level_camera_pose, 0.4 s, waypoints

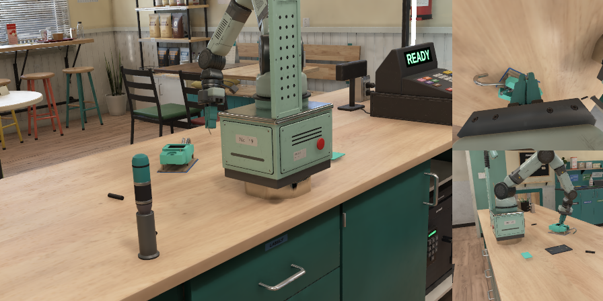R -75 430 1970, -7 94 -33, 60 -22 -77, 6. Camera 552, -1 26 97, 100 5 0
R481607742493594467560478423006

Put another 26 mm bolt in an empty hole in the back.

R468607739472588462572493431000
